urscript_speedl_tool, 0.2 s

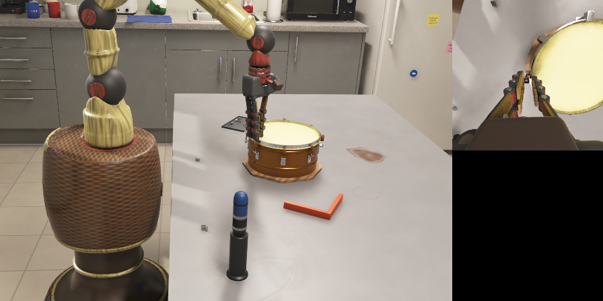R 110 548 1460, 1 100 0, 78 -1 63, 16. Base. Camera 694, 1 39 92, 100 -3 0

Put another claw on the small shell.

speedl(in_tool([0.001, -0.002, 0.024, 0.00, 0.00, 0.00]), a=5)
rq_move(255)
set_base([0.000, 0.000, 0.00])
